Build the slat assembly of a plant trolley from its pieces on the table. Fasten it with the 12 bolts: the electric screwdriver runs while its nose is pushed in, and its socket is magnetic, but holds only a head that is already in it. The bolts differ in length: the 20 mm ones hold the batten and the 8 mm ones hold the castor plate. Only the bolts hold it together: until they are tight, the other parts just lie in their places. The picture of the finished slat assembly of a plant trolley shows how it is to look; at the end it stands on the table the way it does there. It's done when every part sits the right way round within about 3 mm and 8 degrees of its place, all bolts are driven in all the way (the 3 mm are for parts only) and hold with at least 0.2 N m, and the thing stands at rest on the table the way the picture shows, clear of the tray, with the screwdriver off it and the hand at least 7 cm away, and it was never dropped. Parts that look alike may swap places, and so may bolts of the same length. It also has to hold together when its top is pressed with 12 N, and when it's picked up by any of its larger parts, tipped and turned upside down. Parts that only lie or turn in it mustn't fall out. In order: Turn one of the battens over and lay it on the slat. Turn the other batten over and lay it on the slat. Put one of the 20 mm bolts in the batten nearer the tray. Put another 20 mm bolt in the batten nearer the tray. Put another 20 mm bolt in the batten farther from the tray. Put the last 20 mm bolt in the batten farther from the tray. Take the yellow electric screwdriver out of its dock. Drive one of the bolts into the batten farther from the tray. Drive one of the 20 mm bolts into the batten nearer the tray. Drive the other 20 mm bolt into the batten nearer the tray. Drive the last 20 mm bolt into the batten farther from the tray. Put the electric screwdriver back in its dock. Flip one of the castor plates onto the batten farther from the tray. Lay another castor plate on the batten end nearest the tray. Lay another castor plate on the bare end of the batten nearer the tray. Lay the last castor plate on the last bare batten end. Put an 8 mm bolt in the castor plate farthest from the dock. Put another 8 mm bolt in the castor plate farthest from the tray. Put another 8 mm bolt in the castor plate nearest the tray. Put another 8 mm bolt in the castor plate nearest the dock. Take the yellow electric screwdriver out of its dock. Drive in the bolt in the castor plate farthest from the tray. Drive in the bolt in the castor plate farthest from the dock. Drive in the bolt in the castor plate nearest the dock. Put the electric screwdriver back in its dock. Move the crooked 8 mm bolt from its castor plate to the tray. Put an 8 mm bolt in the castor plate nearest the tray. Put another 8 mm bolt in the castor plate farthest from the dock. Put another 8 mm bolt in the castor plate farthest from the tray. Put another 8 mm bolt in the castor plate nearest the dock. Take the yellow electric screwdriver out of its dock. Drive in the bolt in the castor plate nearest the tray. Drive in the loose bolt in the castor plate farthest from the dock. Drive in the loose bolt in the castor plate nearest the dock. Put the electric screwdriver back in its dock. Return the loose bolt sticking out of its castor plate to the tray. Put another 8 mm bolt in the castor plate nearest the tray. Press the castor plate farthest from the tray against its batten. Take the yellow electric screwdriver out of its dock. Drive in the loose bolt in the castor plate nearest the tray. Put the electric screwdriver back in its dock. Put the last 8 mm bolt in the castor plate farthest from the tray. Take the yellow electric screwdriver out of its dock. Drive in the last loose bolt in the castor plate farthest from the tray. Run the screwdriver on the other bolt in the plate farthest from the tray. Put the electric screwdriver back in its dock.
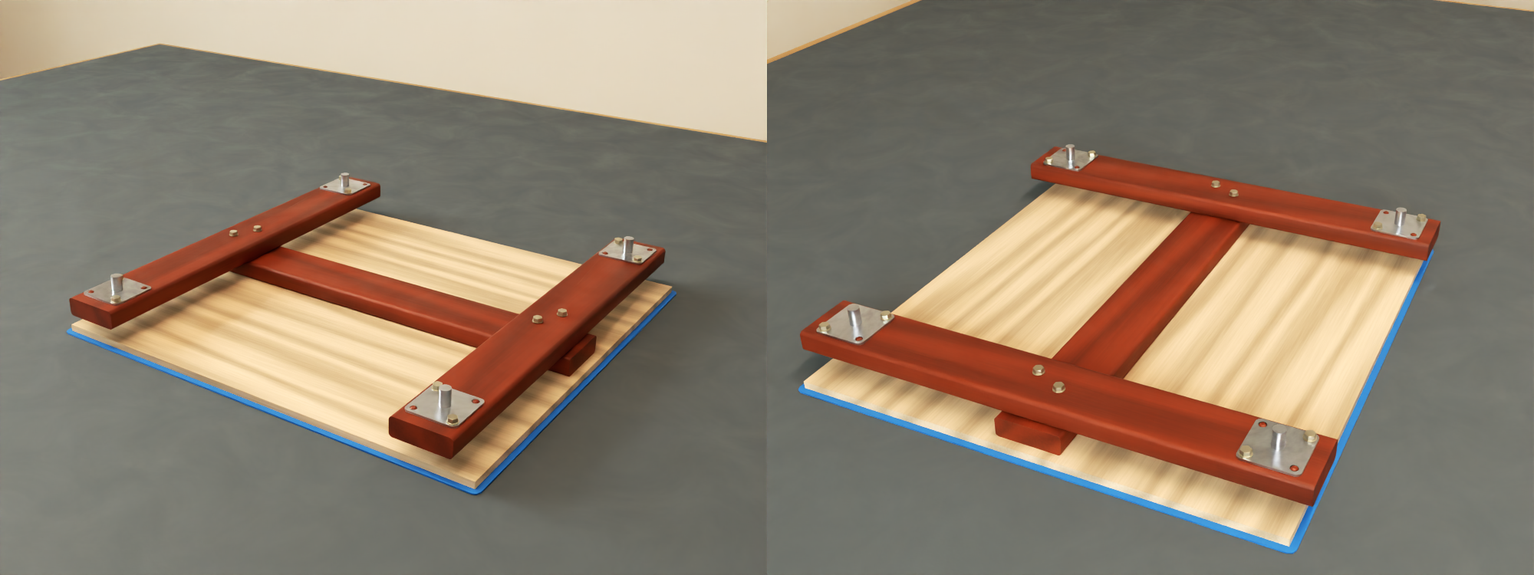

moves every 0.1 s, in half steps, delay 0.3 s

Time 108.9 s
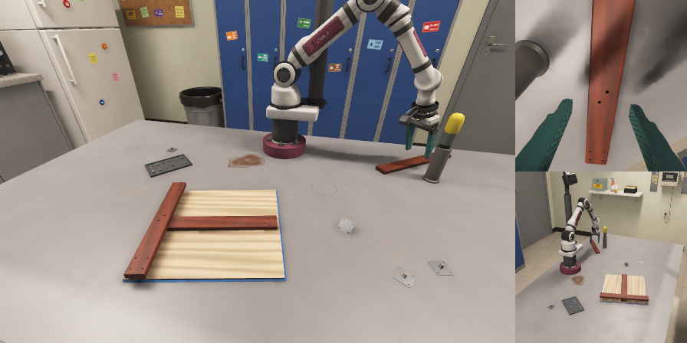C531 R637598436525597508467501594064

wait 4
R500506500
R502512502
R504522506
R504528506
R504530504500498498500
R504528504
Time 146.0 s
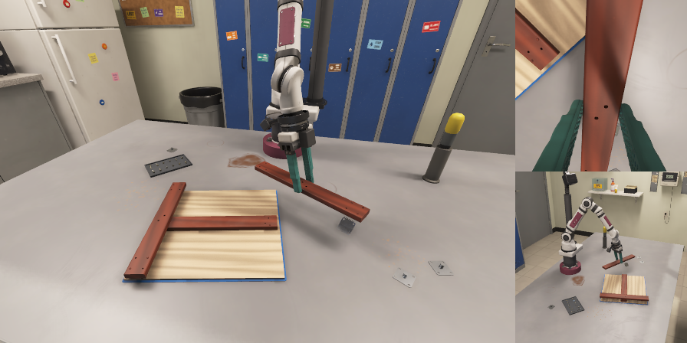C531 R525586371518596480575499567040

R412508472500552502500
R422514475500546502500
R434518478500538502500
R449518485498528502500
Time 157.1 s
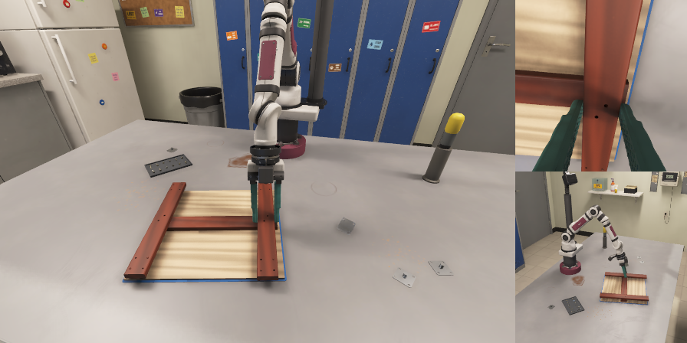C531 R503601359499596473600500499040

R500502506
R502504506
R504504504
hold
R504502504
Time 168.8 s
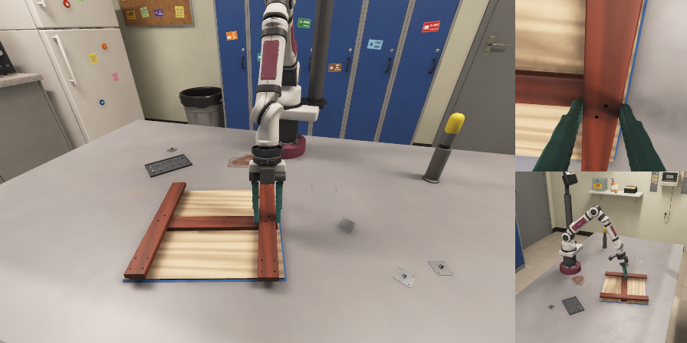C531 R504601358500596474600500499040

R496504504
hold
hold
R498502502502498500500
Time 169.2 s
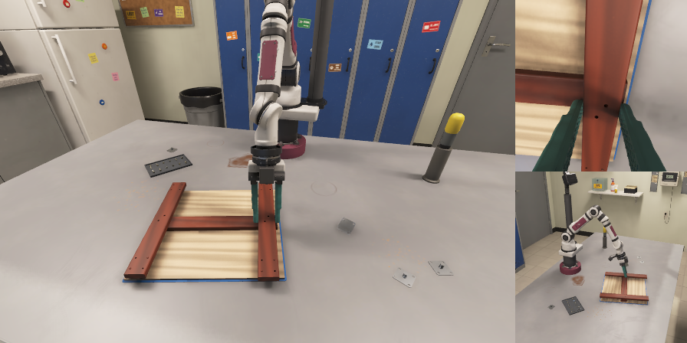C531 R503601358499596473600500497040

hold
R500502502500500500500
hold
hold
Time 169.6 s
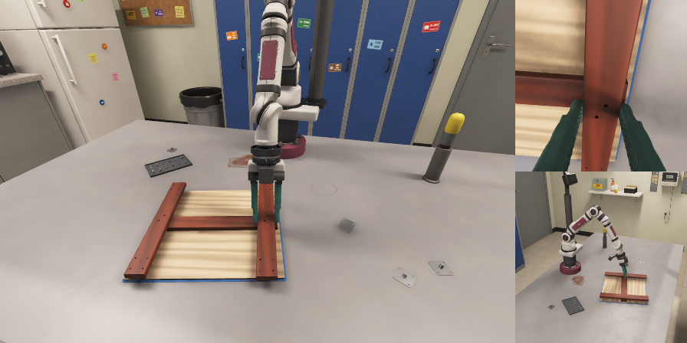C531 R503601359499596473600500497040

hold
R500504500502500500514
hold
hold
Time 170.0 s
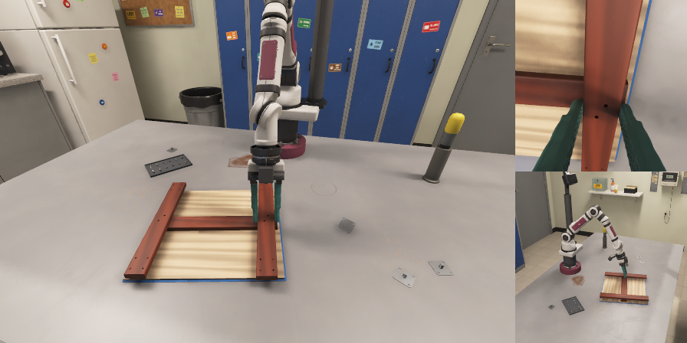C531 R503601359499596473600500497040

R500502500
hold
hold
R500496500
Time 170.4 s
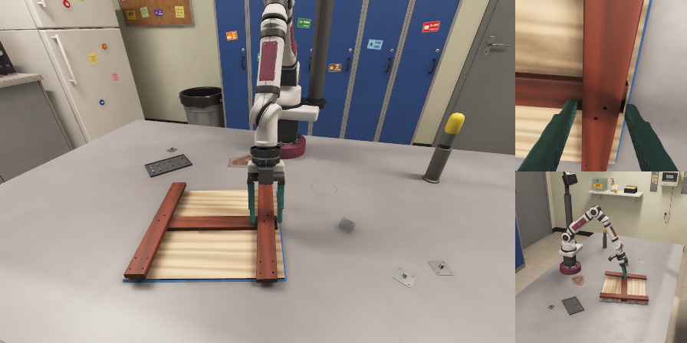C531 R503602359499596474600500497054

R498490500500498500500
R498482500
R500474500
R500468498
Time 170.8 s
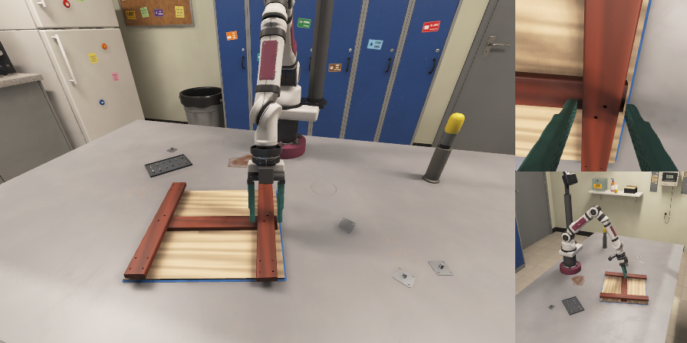C531 R503601359499596474600500498054

R500468498
R500472498
R500480500
R498488500
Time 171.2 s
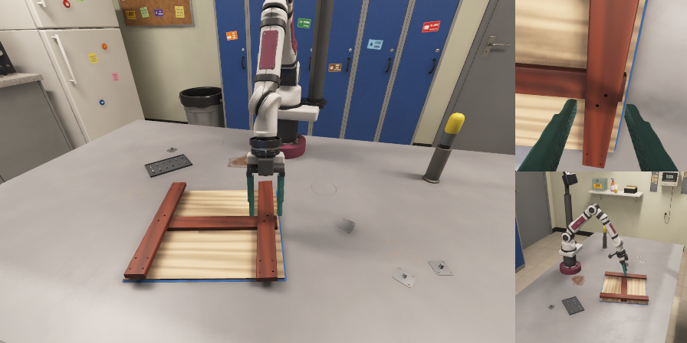C531 R503595359499596473600500498054

R500494502
hold
hold
hold
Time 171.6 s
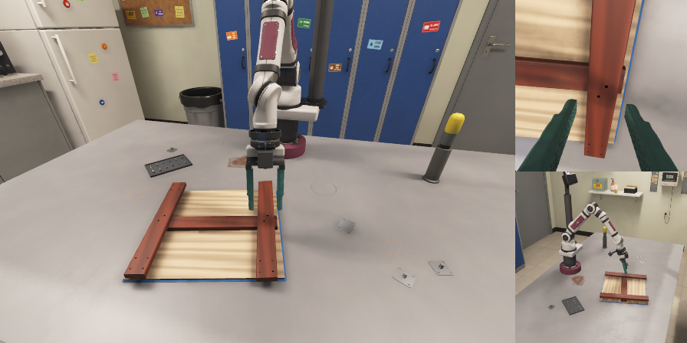C531 R503592359499596474600500498054

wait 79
R500506500
R500514498
R500522500
R500528500
R500532500
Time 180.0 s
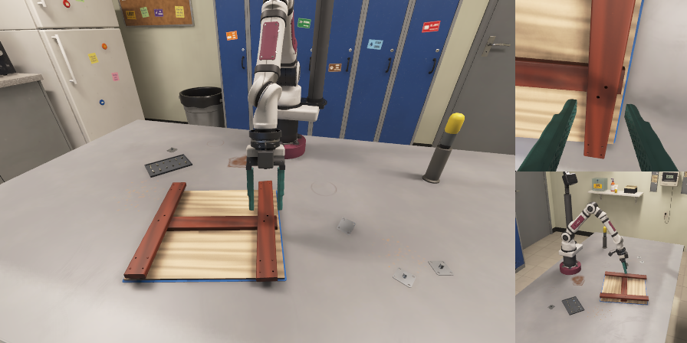C531 R503592359499596474600500498054

R498530500
R498522500
R500516500
R502510500
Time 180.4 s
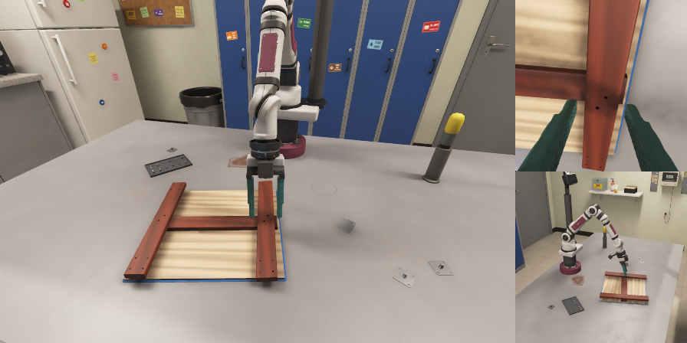C531 R503599359500597474600500498054

R502506500
hold
R500502500
R500500500500500500460
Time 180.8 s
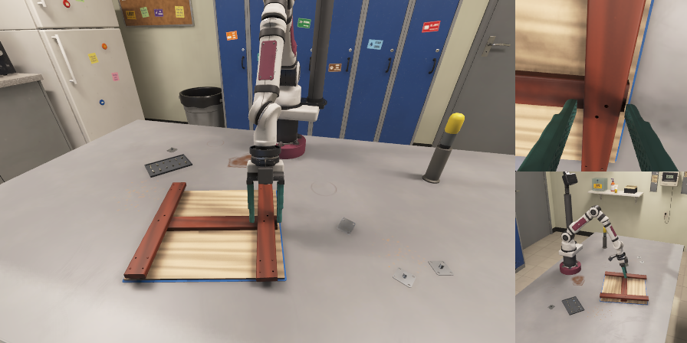C531 R503602359499596474600500498054

R500500500500500500460
R500500500500500500460
R500500500500500500460
R500500500500500500490
R500500500500500500490
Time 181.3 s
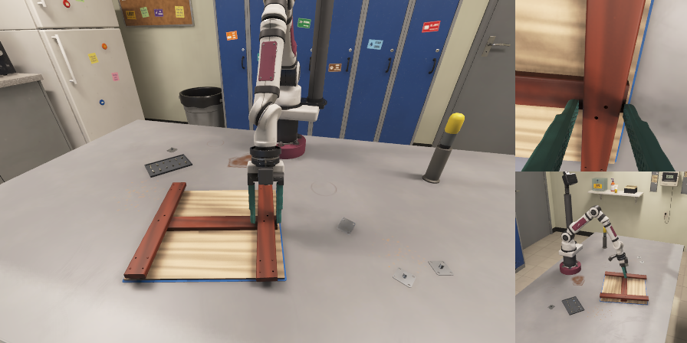C531 R503602359499596474600500498041

R500500500500500500490
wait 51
R500498502
R500496502498500500500
R500494502496498500500
R500494504
R502496506
R505498508
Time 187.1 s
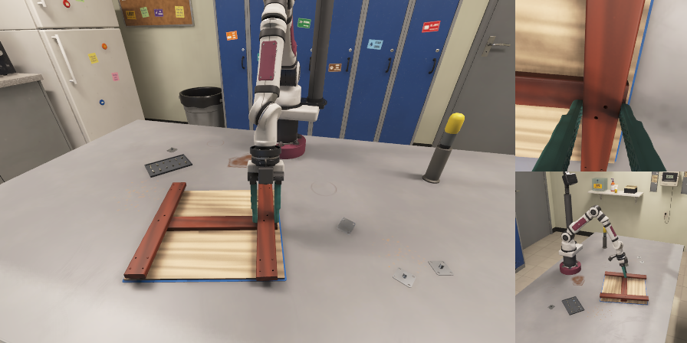C531 R503602359499596473600500498040

R505500508
R502502506
hold
R500504502
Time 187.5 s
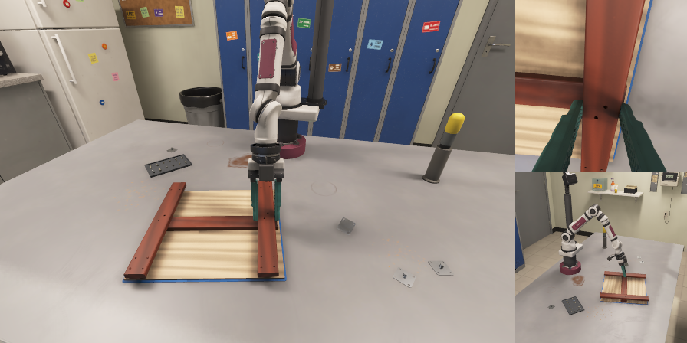C531 R504601360500596472600500499040

R500504502
R500504502
hold
R500504502
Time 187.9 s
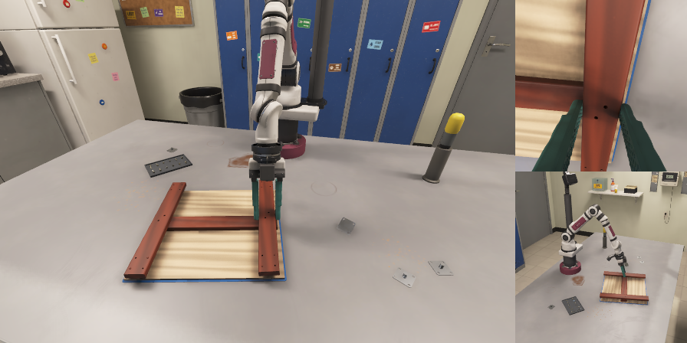C531 R504602361500596472600500499040

hold
hold
hold
R500504502500500500500
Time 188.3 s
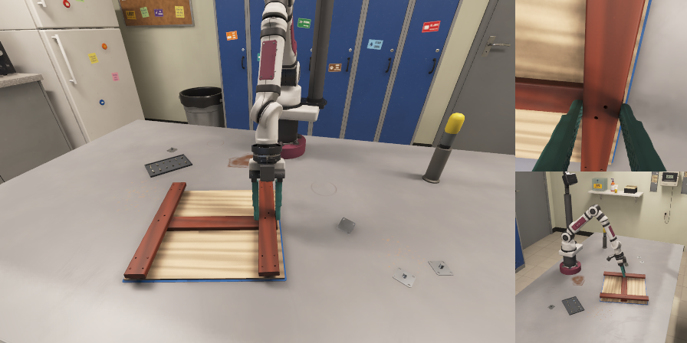C531 R504602361500596472600500499040

hold
hold
hold
hold
hold
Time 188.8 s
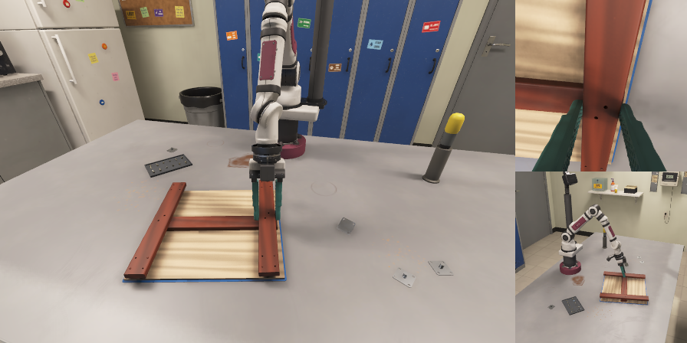C531 R504602361499596471600500499040

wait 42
R500504502
hold
R498504500
hold
R498504498
R500504498500500500500
hold
R502504498
R504504498
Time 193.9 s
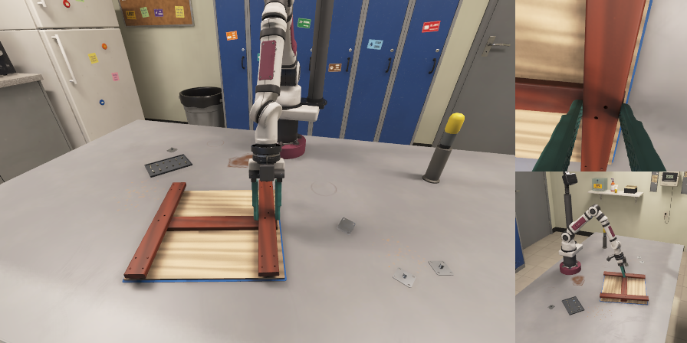C531 R504602361500596471600500499040

R504504500
R502504502
R500504504
hold
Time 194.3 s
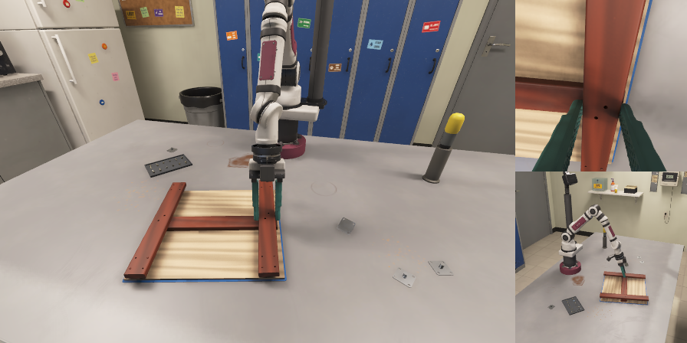C531 R504602361499596471600501499040

R500506502
R500506500
hold
hold
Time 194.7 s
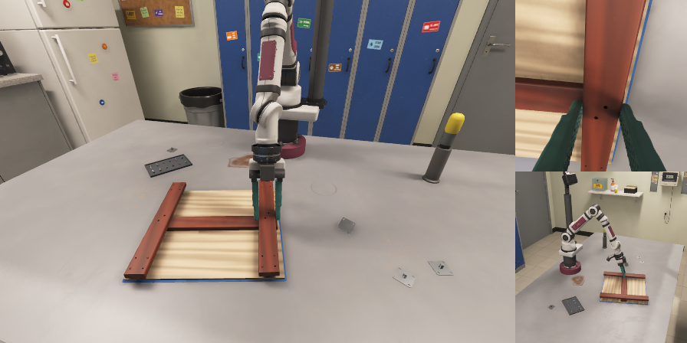C531 R504602361500596471600500499040

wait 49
R500504500500500502500
R500502500498500504500
R498500498498500506500
R498498498498498506500
R500498498
R502498498498500502500
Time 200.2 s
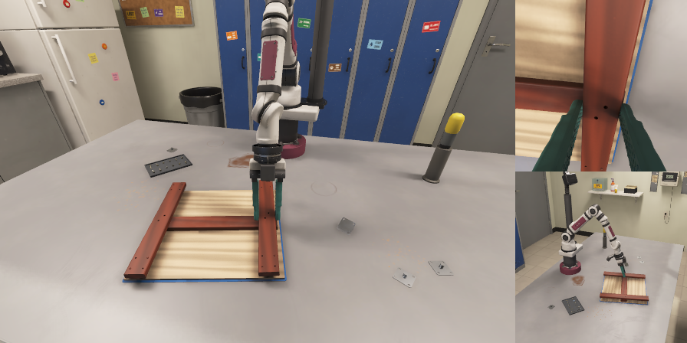C531 R504602361498595470600502499040

R502502498
R500504500
hold
R500502502
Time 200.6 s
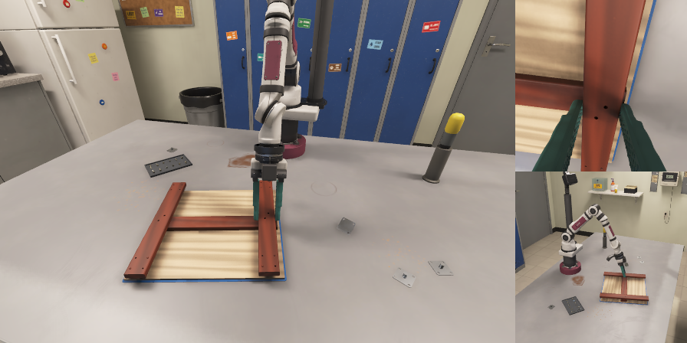C531 R504602360495595469600505500040

hold
R500502502
hold
hold
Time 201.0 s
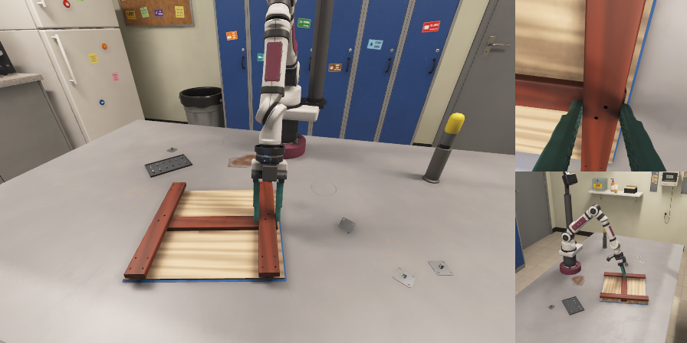C531 R504602360495595469600505500040

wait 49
R500504502502500500514
hold
hold
R502502500
R500498498
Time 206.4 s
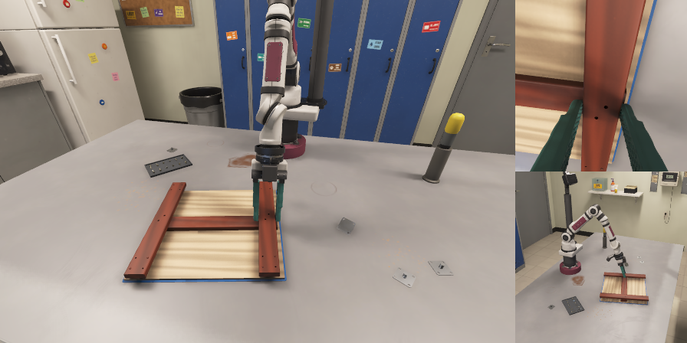C531 R503602361495595469600505500049

R498492498
R498484500
R500476500
R500470500
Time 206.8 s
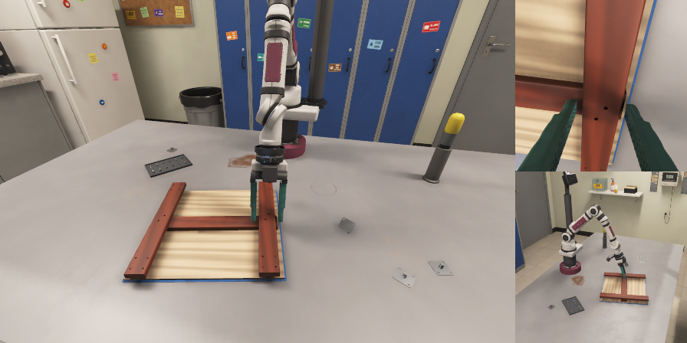C531 R504602361495595470600505500054

R500466502
R502468502
R502476500
R500486498
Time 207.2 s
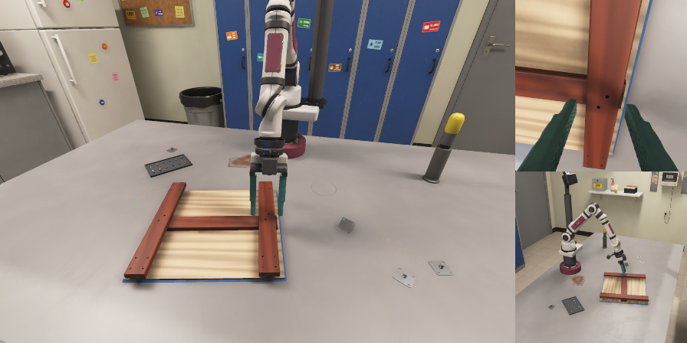C531 R503597361495595469600505500054

R500494498
R500498500
hold
hold
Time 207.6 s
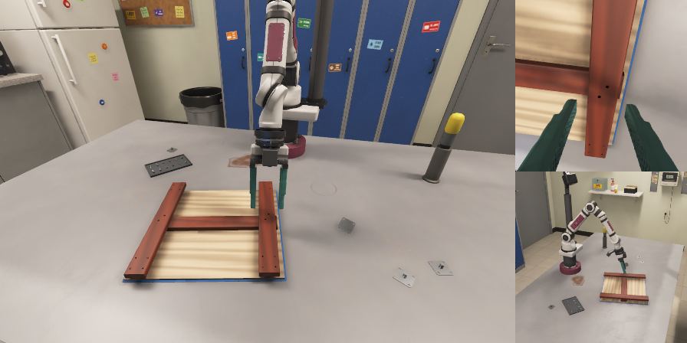C531 R504592361495595469600505500054

R500500500
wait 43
R500500500500500500506
R494498506500502498500
R485498513502506498512
R472498524504510498500
R456496535506514498506
R443492548508518495500
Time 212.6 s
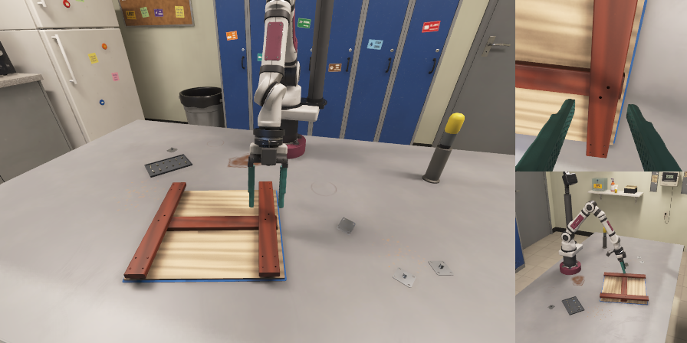C531 R503592362496595470600504499065

R436490559510522493506
R428488567512526493500
R421490572514526493500
R419492572514526493500
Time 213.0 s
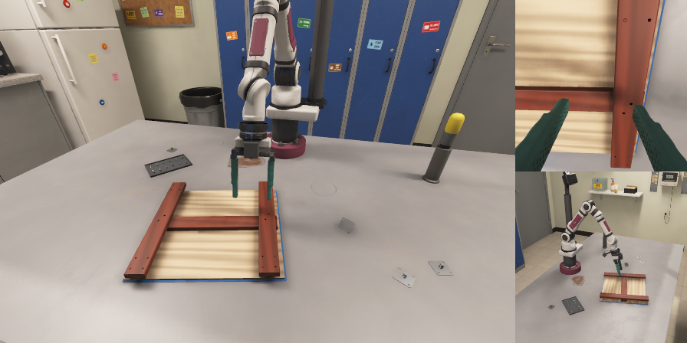C531 R491591372496597475599500485078

R421496572514528493500
R421498572514528493500
R419498570514528493500
R421498570514528495500
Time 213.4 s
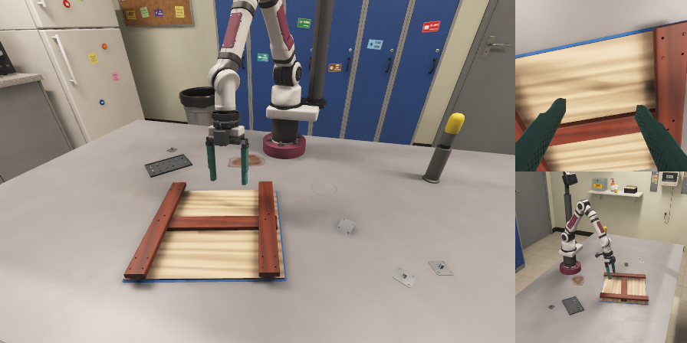C531 R475589387498599484594496466078

R421498572514528495500
R423500569514528493500
R422502567516528493500
R423504569516526493500
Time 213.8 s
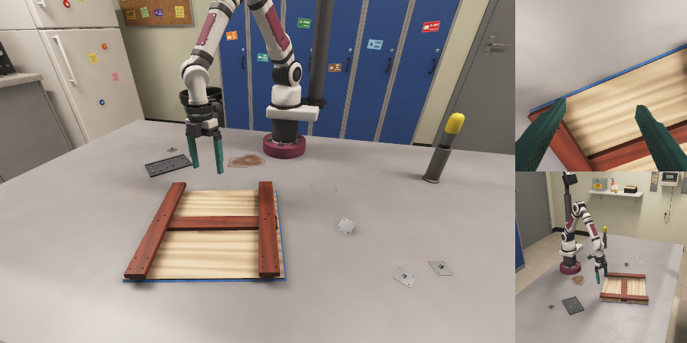C531 R458588402502600492585494447078

R423506573514526495500
R423504573514528495500
R423502571514528493500
R425502569514526493500
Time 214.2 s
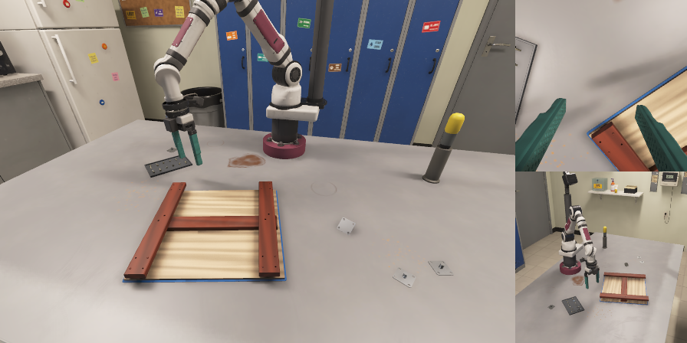C531 R442589417508600500572494431078

R428504565514526495500
R440504560512522497500
R452504553510518497500
R465504539508514497500
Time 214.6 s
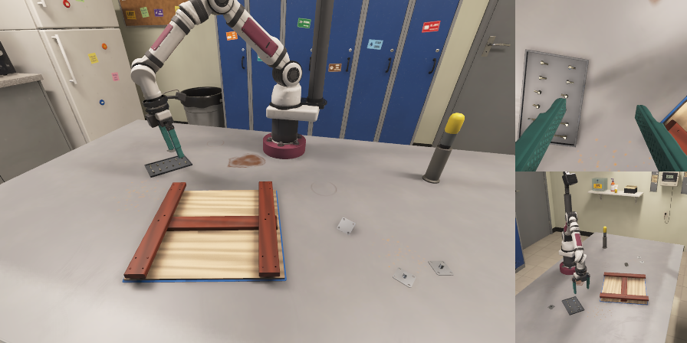C531 R427589431515599506557497418078

R476502524504508500500
R485500511502504502500
R492500505
R496502502502500500500
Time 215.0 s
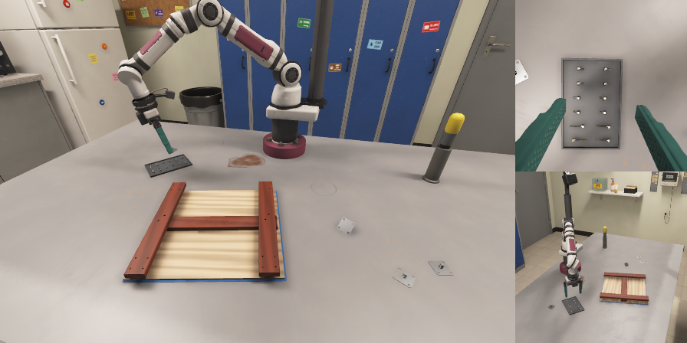C531 R419590440518598509548499412078

hold
hold
hold
hold
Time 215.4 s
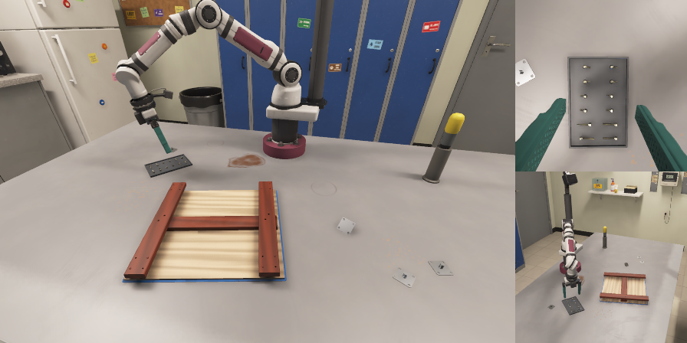C531 R418590441518598510547500412078

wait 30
R500500500500502502486
R498500500500506504500
R496500498502512506471
R492502497503522510500
R490506497503532514460
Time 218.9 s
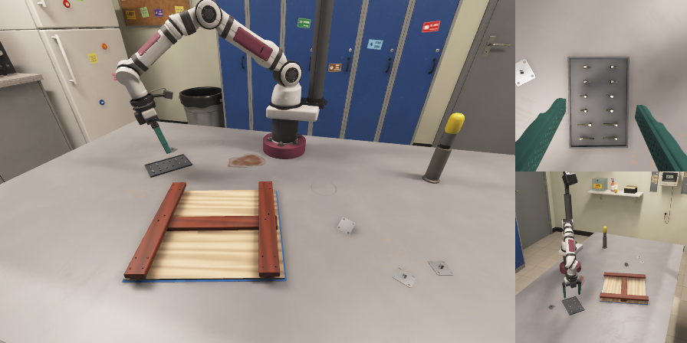C531 R418590441517598510546501411078

R490508495505542520460
R489508493506550524460
R489510493506554526460
R487508493506554526465
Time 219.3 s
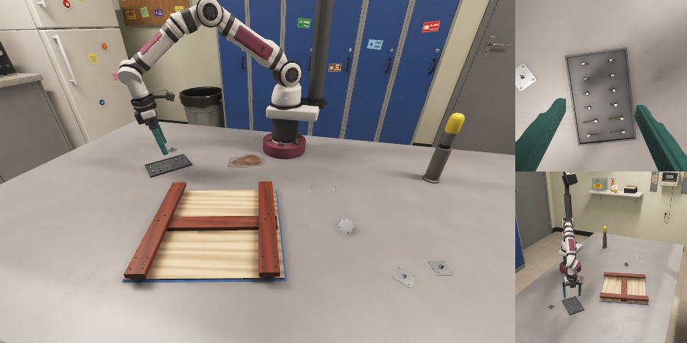C531 R417591440512599509532505406078

R485508493506554526500
R486510495504554526500
R488510495504554526500
R490510495504554526500
